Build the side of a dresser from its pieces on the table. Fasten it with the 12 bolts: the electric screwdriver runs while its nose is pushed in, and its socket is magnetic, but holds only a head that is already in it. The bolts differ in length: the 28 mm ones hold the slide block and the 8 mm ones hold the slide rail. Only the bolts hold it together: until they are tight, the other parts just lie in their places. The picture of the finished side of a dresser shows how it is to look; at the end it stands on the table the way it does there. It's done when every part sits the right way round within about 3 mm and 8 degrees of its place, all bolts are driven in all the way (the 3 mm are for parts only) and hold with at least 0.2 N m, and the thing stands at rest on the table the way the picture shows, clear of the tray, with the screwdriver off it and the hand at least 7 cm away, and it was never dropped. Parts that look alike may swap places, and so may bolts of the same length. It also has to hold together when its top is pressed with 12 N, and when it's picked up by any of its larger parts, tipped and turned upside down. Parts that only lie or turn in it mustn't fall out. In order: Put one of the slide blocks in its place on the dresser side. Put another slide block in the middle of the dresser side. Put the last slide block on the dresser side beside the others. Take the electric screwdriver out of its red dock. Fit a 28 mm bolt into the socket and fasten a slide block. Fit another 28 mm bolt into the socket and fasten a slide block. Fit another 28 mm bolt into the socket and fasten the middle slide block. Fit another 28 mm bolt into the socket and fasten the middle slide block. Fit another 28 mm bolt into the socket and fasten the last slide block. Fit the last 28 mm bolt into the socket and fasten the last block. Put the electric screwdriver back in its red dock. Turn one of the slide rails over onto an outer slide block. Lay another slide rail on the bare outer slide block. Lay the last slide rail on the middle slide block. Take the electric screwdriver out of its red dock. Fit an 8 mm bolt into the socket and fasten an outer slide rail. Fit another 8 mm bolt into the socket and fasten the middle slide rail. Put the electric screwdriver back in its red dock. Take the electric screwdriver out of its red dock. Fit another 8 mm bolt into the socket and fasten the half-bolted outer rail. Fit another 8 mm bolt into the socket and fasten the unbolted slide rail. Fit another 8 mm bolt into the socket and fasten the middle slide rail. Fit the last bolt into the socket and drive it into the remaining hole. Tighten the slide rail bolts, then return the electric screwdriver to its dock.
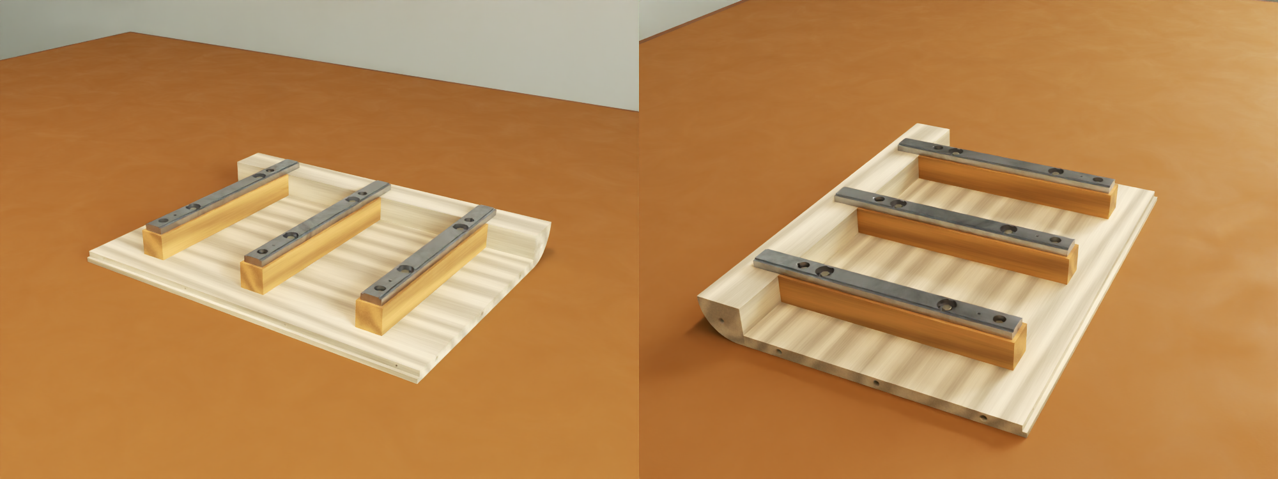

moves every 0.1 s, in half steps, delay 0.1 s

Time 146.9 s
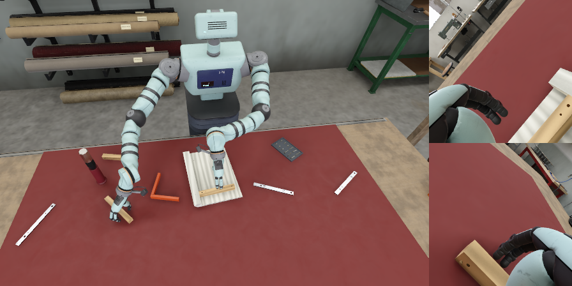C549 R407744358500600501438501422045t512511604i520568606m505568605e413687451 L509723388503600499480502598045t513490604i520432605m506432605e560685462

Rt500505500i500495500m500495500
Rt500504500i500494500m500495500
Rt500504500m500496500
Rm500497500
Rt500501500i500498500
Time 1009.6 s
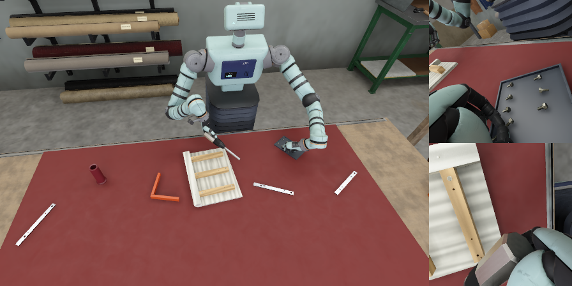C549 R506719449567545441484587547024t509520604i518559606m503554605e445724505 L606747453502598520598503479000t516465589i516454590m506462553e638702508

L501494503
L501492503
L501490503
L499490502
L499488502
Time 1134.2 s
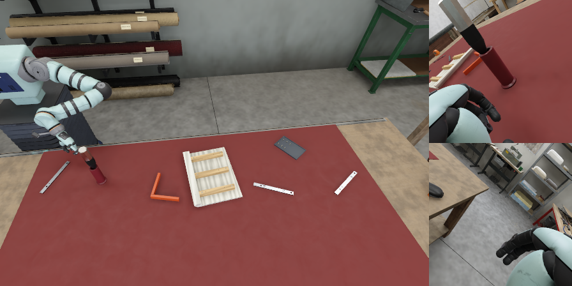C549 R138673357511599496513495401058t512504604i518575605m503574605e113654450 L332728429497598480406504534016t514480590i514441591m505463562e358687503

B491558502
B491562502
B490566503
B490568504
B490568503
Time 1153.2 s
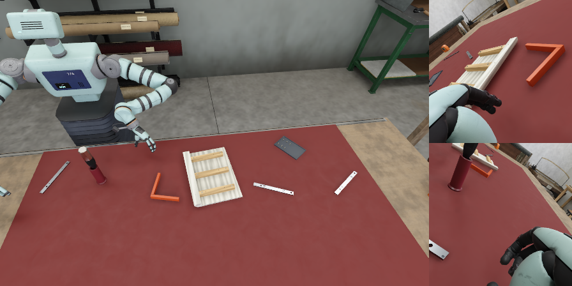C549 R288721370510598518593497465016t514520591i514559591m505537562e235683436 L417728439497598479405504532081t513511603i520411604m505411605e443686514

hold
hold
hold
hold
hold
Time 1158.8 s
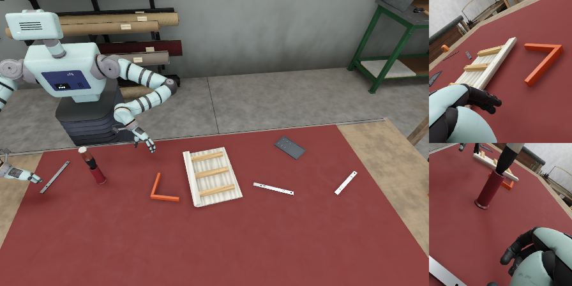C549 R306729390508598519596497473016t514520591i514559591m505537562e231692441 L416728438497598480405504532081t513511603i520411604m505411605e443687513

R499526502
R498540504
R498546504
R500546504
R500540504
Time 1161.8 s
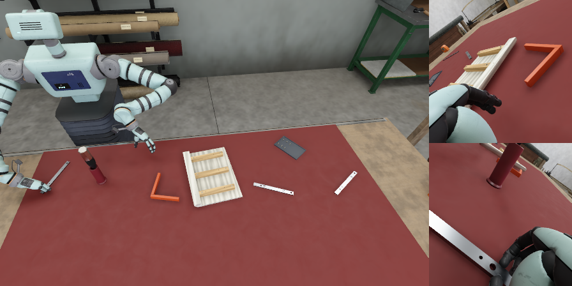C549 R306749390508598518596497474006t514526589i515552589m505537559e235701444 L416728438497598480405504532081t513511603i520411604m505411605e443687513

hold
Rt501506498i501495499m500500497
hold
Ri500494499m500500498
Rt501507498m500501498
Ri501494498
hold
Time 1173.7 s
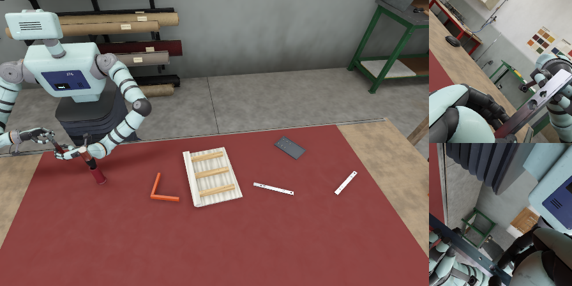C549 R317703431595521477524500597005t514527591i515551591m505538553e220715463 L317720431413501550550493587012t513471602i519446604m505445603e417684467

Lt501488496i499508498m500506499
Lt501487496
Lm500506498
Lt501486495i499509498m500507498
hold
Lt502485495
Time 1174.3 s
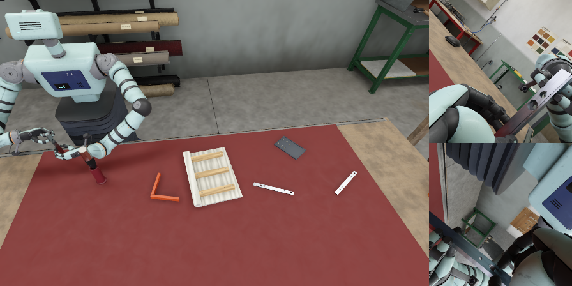C549 R317703431595521477524500597005t514527591i515551591m505538553e220715463 L317720431413501550550493587012t513471603i519447605m506446604e417684467

Lm499508497
hold
Rt500507497 Lm499507497
Lt502484494
hold
hold
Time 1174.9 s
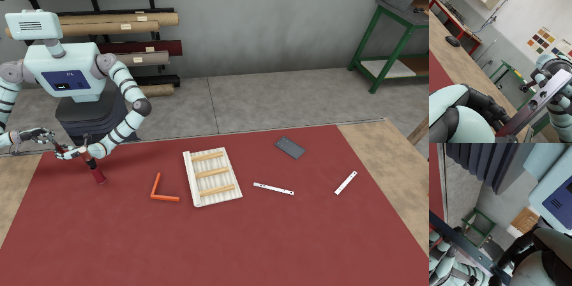C549 R317703431595521477524500597005t514527591i515551591m505538553e220715463 L317720431413501550550493587012t513471603i519447605m505447604e417684467

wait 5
Rt500504499i501495498
Rt500501500i500499500
Rt500499500i500501500
Rt500498500i500502500
Rt500497500i500502499
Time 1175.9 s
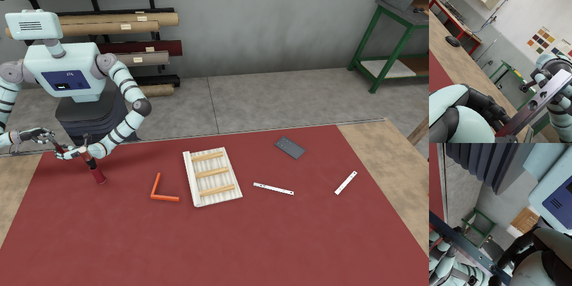C549 R317703431595521477524500597006t514527591i515552591m505538553e220715463 L317720431413501550550493587011t513471603i519447605m505447604e417684467

Rt500497500i500503500
Rt499493500i499507500m500499503
Rm500500505
Ri499505500m500500505
Rt500498500m500500505
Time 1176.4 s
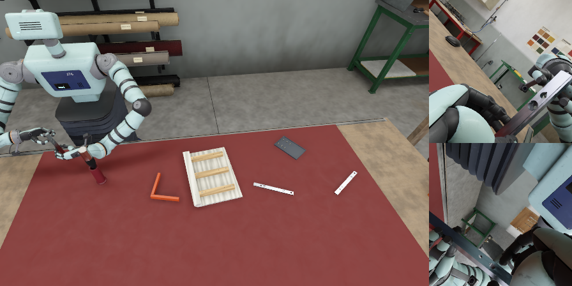C549 R317703431595521477524500597015t514520591i515558591m505537555e220715463 L317720431413501550550493587011t513471603i519447605m505447604e417684467

Rm500500504
Rm500499504
Lm500507498
hold
hold
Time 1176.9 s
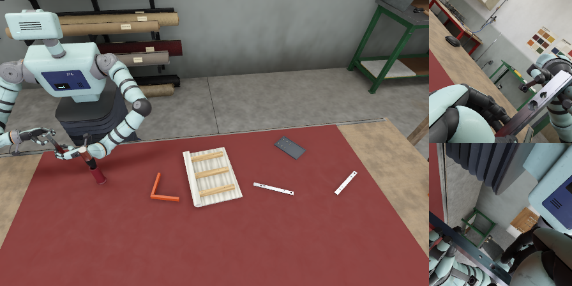C549 R317703431595521477524500597018t514518591i514561591m505536562e220715463 L317720431413501550550493587011t513471603i519447605m505447604e417684467

Lm500507497
hold
hold
hold
hold
hold
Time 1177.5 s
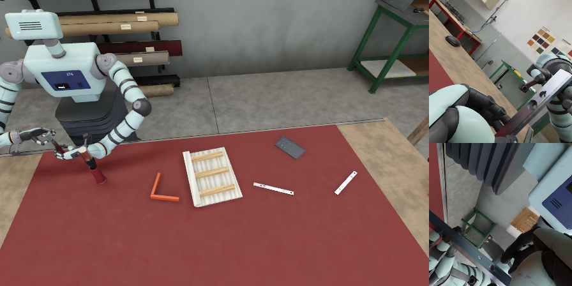C549 R317703431595521477524500597018t514518591i514561591m505536562e220715463 L317720431413501550550493587011t513471603i519447605m505447605e417684467

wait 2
R494496504
R483492508
R466488511
R450484513
R444482512500502500500 L499492502
R449484512501506503500 L499486502
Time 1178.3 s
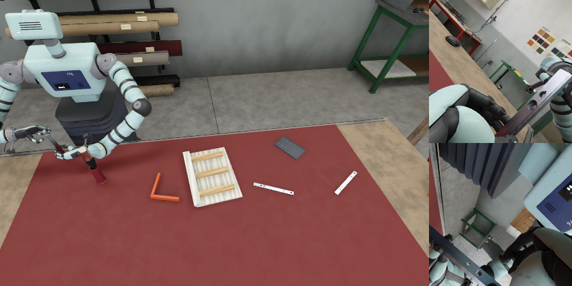C549 R309701432595521476524500597018t514518591i514561591m505536562e214714466 L317720431413501550550493587011t513471603i519447605m505447605e417684467

R455490506503514508500 L501470503
R462494501503522512500 L501452503
R469496497505526513500 L501448503
R474498495506530516500 L501454503
R476498494508532517500 L501468503t503484494
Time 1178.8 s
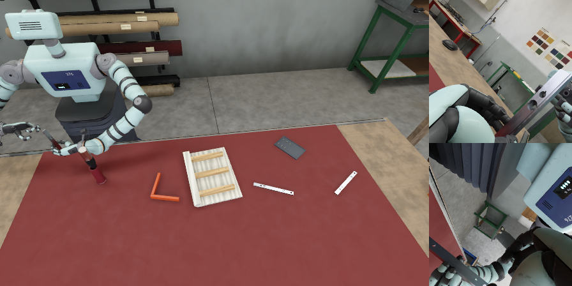C549 R297699433588529462539500592018t514518591i514561591m505536562e203709474 L316711431413501550549493587011t513471603i519447605m505447605e419679467

R476498494509532515500 L499484502
R476498494510532516500
R476498494511532514500 Lt502484494
R475498491511532514500
R475498491511532514500
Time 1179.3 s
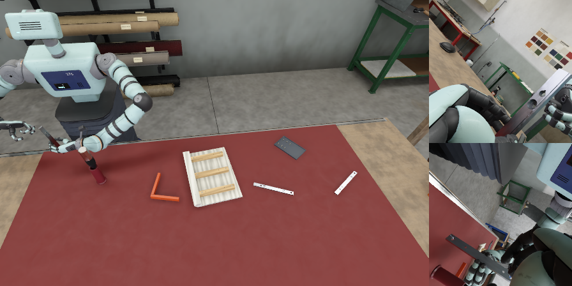C549 R290700430567545442565500576018t514518591i514561591m505536562e194701480 L316708431413501550550493587011t514471603i519447605m505447605e420677467

R475498491514534513500
R475498493515534511500
R475496491515532511500
R476496489516532509500
R478498490516532509500
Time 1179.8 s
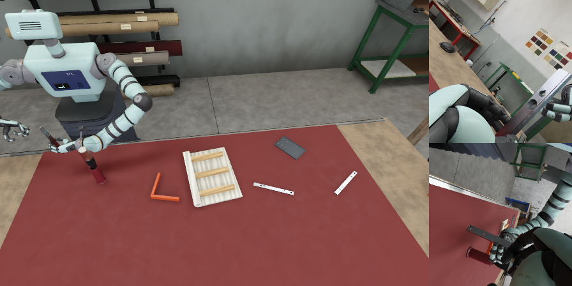C549 R282701426541561432586500552018t514518591i514561591m505536562e187689482 L316708431413501550550493587011t514471603i519447605m505447605e420677467

R477498492516532507500
R476496489517532506500
R476496489517532506500 Lt501484494
R476498489517532506500
R476498489518534504500
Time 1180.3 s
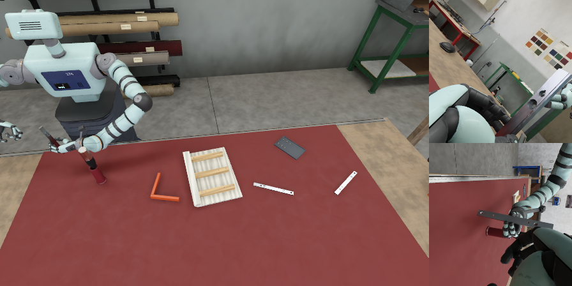C549 R274701423516574434597500523018t514518591i514561591m505536562e184678482 L316708431413501550550493587011t514471603i519447605m505447605e420677467

R476496489517534501500
R474496488517532501500
R474498488517532501500
R475500487518532499500
R477500487519532497500
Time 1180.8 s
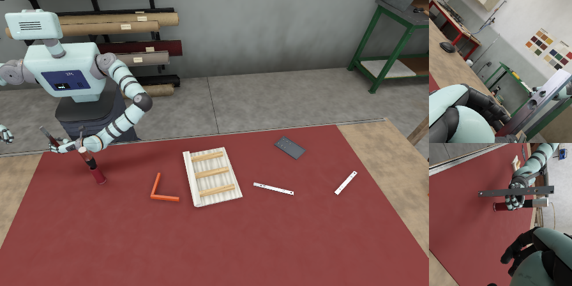C549 R267702419496584446600500492018t514518591i514561591m505536562e183670481 L316708431413501550550493587011t514471603i519447605m505447605e420677467

R476498489517532497500
R474498488517532497500
R475498487518532495500
R473496486517534492500
R473498488517532492500
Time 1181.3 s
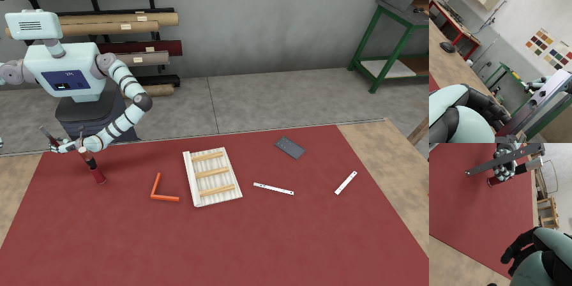C549 R259703416485592465593500462018t514518591i514561591m505536562e183665480 L316708431413501550550493587011t514471603i519447605m505447605e420677467

R473498488515532491500
R473498488515532491500
R472500489513532491500
R471500491513532491500
R472498489512532488500
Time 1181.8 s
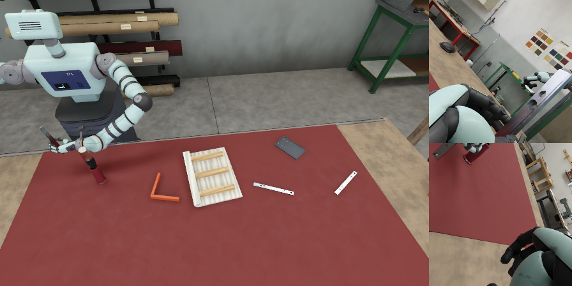C549 R252704412486598484577500436018t514518591i514561591m505536562e183660481 L316708431413501550550493587011t514471603i519447605m505447605e420677467

R473498488513534486500e498500504 Lt502484494
R472500489510532487500
R474500490508528488500
R480498495507522490500
R487496499505516494500
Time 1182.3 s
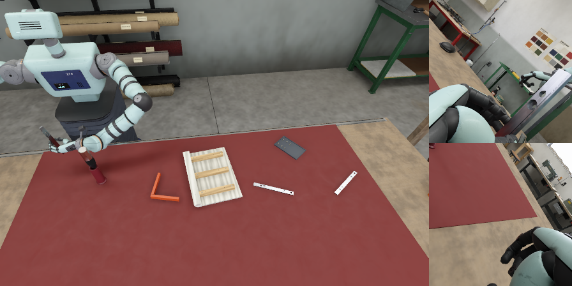C549 R244704409496600498554500416018t514518591i514561591m505536562e182657484 L316708431413501550550493587011t514471603i519447605m505447605e420676467

R493496501502508496500
hold
hold
hold
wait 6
R501492503
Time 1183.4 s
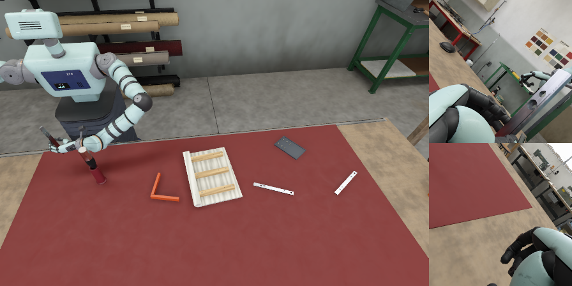C549 R242704409499600500548500412018t514518591i514561591m505536562e182656485 L316708431413501550550493587011t514471603i519447605m505447605e420676467

R500484504
R500464504
R501442503
R501424503500502500500
R501412503
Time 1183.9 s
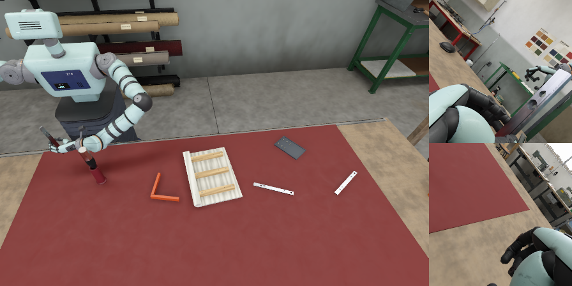C549 R242695408499600500548500412018t514518591i514561591m505536562e183651485 L316708431413501550550493587011t514471603i519447605m505447605e420676467

R500414504
R500424504
R500440504
R500460504
R499478506
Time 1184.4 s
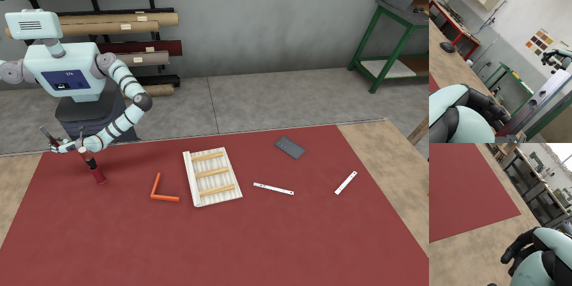C549 R243676409500600500547500412018t514518591i514561591m505536562e184644485 L316708431413501550550493587011t514471603i519447605m505447605e420676467

R498490504
R498496504
hold
hold
hold
B500501500
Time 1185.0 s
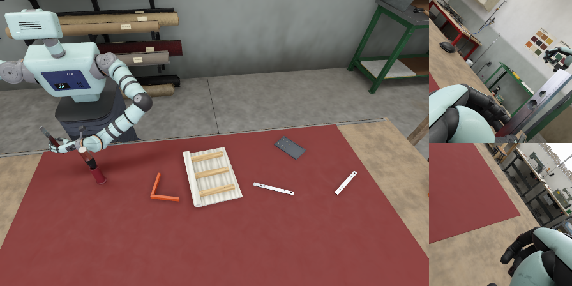C549 R242675409500600500547500412018t514518591i514561591m505536562e184644485 L316708431413501550550493587011t514471603i519447605m505447605e420676467

B500505500
B500511500
B500516500
R508494506499500502500 B500521500
B500527500
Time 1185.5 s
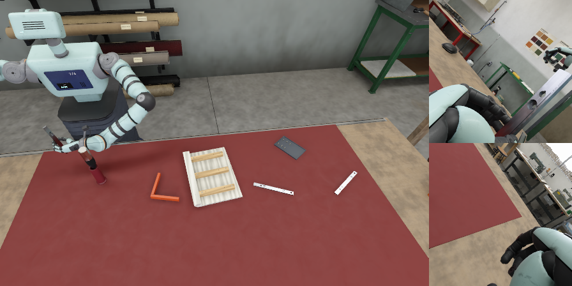C549 R248675409499600500547500412018t514518591i514561591m505536562e189644485 L322708432413501550550493587011t514471603i519447605m505447605e424676468

B500532500
B500536500
B500541500
B500546499
R503496503 B500549499
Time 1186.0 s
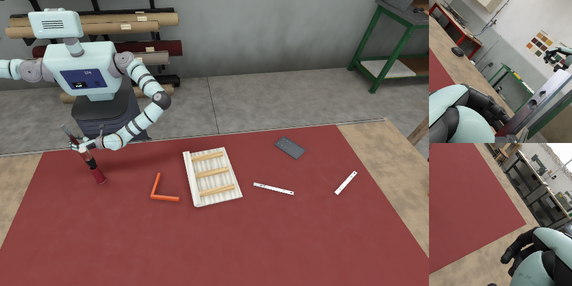C549 R267675412499600500547500412018t514518591i514561591m505536562e207644488 L341708435413501550550492587011t514471603i519447605m505447605e442676471

B500553500
B499557500
B499561500
B500563500
B500566500
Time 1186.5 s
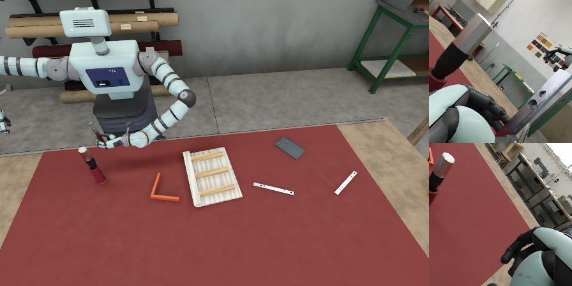C549 R298675417499600500547500412018t514518591i514561591m505536562e236644493 L372708439413501550550493586011t514471603i519447605m505447605e472676475

B500568500
B500570500
B500571500
B500573499
B499574499
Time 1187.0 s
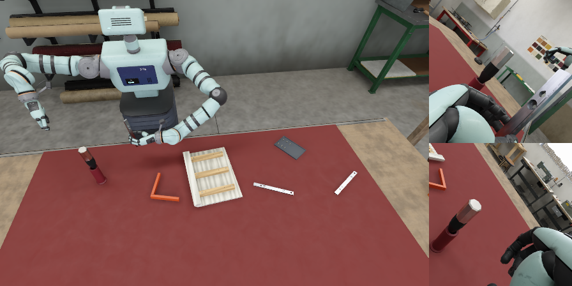C549 R335675423499600500547500412018t514518591i514561591m505536562e274644498 L409708445413501550550493586011t514471603i519447605m505447605e509676480

B499573500
B500573500
B500573500
B500573500
B500571500
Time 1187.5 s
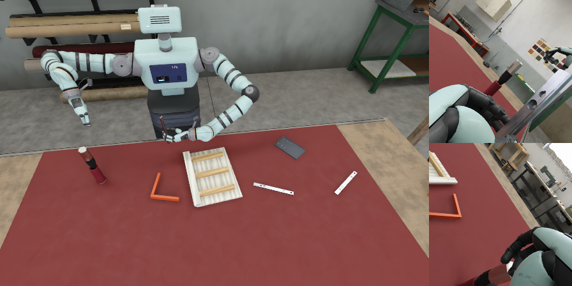C549 R375675429499600500547501412018t514518591i514561591m505536562e314644504 L449708451413501550550493586011t514471603i519447605m505447605e549676486

B500569499
B500567499
B500565500
B499562500
B499559500
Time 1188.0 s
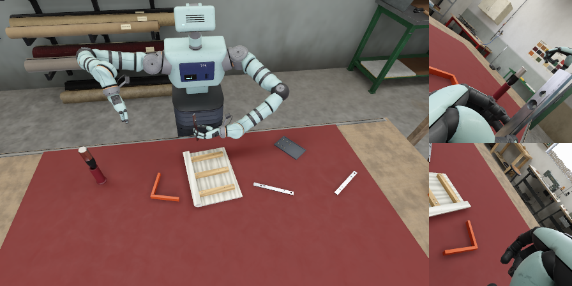C549 R412675434499600500547501412018t514518591i514561591m505536562e351644510 L486708456414501550550493586011t514471603i519447605m505447605e586676491

B500556500
B500552500
B500548500
B500543500
Li500508498 B500539500
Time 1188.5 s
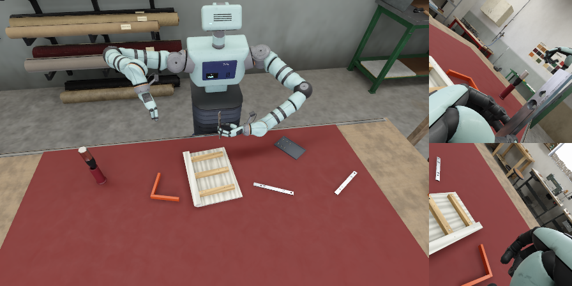C549 R441674438499600500547501412018t514518591i514561591m505536562e381644514 L515708460414501550550493586011t514471603i519447605m505447605e616676496

B500534500
B500529499
Lm499508497 B500524499
B500519500
B500514500
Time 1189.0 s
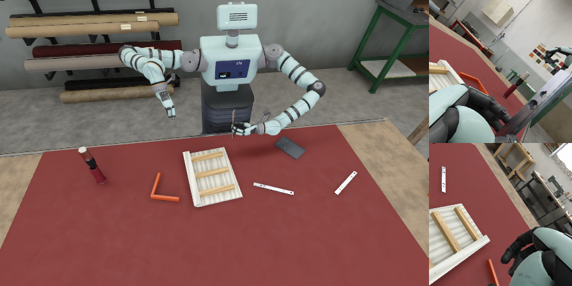C549 R457674441499600500547501412018t514518591i514561591m505536562e398644517 L531708463414501550550493586011t514471603i520447605m505447605e633676498

B500509500
Lm500507497 B500504499
Li498509497 B500500492
B500499478
B500500462
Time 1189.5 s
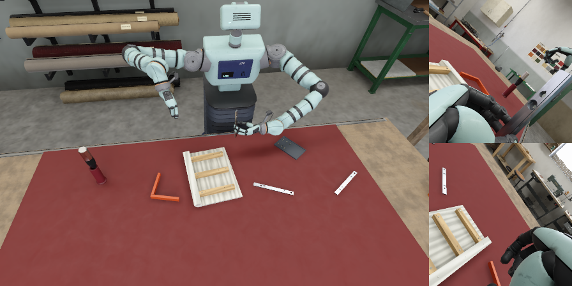C549 R458675442499600500545501411018t514518591i514561591m505536562e402644519 L532708463415501552552493585011t514471603i520447605m504447605e637676498

B500500449
B500500440
B500500434
B500500431
B500500433
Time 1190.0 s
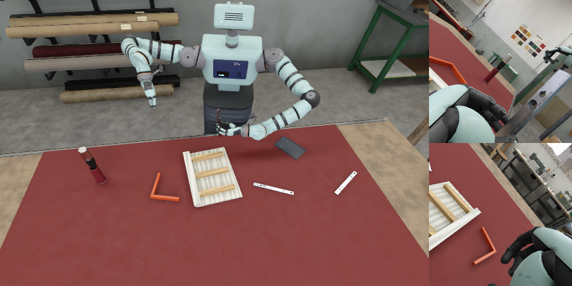C549 R429675463499600500522500403018t514518591i514561591m505536562e393644552 L506708465430501571571493570011t514471603i520447605m504447605e616676473

B500500440
B500499450
B500499463
B500500478
hold
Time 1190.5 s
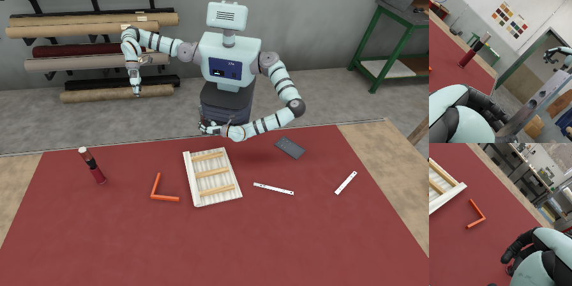C549 R413675481499600500506500400018t514518591i514561591m505536562e392644573 L489708470442501581581493558011t514471603i520447605m504447605e599676460

hold
hold
hold
L501496503
hold
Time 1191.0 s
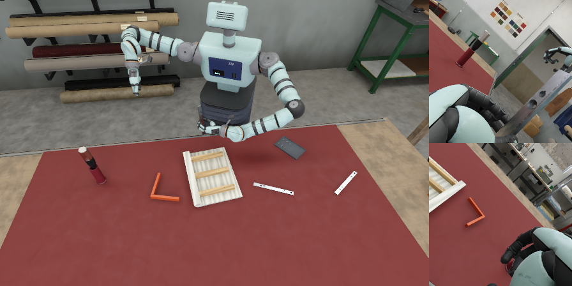C549 R413675481499600500506500400018t514518591i514561591m505536562e392644575 L489708470442501582582493557011t514471603i520447605m504447605e598676459

hold
hold
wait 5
L504498495496498498500
L508498488494494495500
L512500474489488491500
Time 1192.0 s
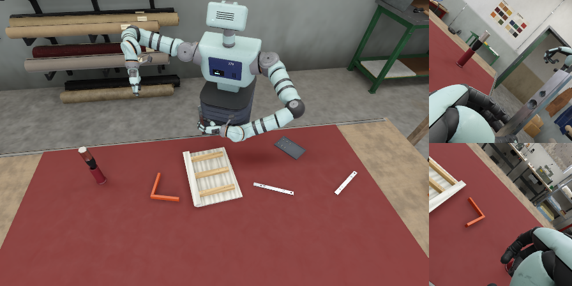C549 R413675481499600500506500400018t514518591i514561591m505536562e392644575 L489708469442502581581493558011t514471603i520447605m504447605e598676459

L512502464482484487500
L513502457479482484500
L515500452480480482500
L513500451480480480500
L512502453481480478500i499510497
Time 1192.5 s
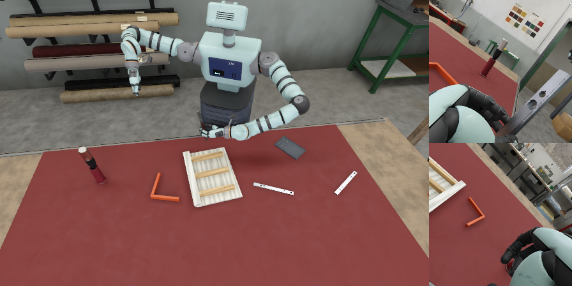C549 R413675481499600500506500400018t514518591i514561591m505536562e392644575 L492710459432522570571493571011t514471603i520447605m504447605e603670460

L512502453481478478500
L512502453481478478500
L514500454482478477500
L513498456485480476500
L515502456485480476500
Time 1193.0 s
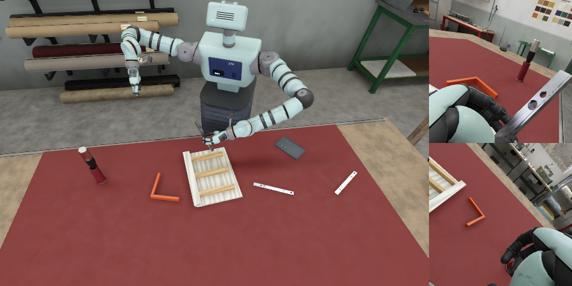C549 R413675481499600500506500400018t514518591i514561591m505536562e392644575 L494712444427547550553493584011t514471603i520447605m504447605e604661460

L517504453486478474500
L513502451487478475500
L511502450488480473500
L511502450489480471500
L512500455491478472500
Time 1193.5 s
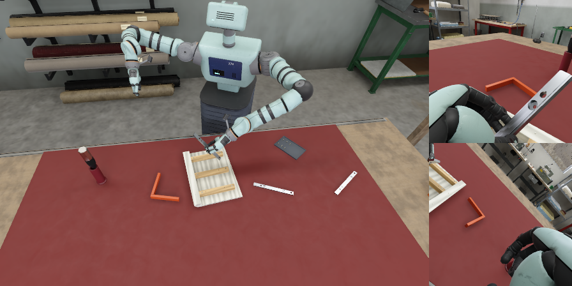C549 R413675481499600500506501400018t514518591i514561591m505536562e392644575 L498714430434569529535494594011t514471603i520447605m504447605e598649459

L512500455493478473500
L511500452493478473500e429448501
L511502450493478471500
L510506449493478471500e424470503
L507508450496478470500e435496499
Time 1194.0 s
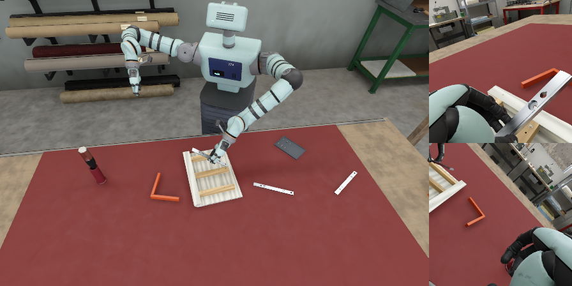C549 R413675481499600501506501400018t514518591i514561591m505536562e392644575 L501717416450586512513494599011t514471603i520447605m504447605e582636459

L508516453498478471500t501485494e445518495
L509516451500480471500e453532492
L509516451500480471500
L510522449502478472500
L509520447502478472500
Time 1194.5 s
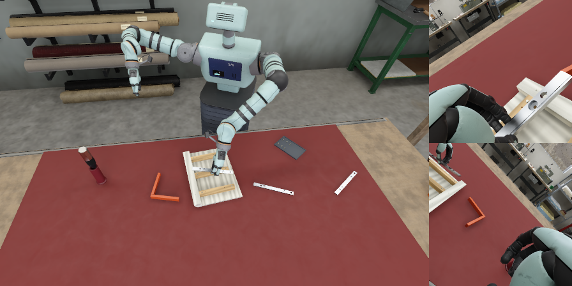C549 R413675481499600501506501400018t514518591i514561591m505536562e392644575 L504722401474597503492495600011t513471603i520447605m504447605e568640458

L506522452503480473500
L505520460504482476500
L503514473501486483500i498510496
L505510485500492489500t502485494
hold
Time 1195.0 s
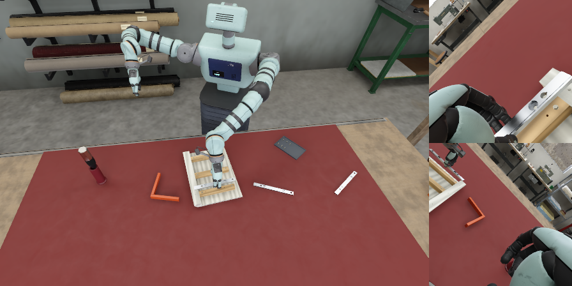C549 R412675481499600500506501400018t514518591i514561591m505536562e392644575 L506728388497600504473496596011t513471603i520447605m504447605e552654459

L502498501
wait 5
Lt501485494
hold
hold
hold
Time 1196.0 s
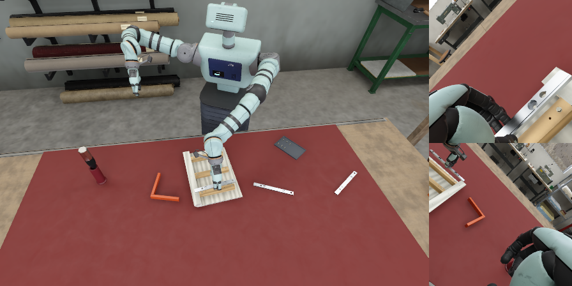C549 R413675481499600500506500400018t514518591i514561591m505536562e392644575 L506728387499600504472496596011t514471603i519447605m504447605e550657459

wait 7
Lm501507497
hold
Lm500507497
hold
hold
hold
